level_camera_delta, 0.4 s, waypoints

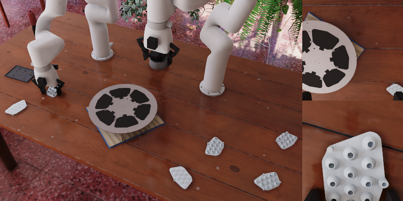R -502 998 1078, 0 100 0, 98 0 -18, 76. L 22 689 924, 0 100 0, 90 0 -44, 89. Camera 1015, 0 70 71, 100 0 0

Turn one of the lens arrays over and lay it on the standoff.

R501500500500500500451 L500500500
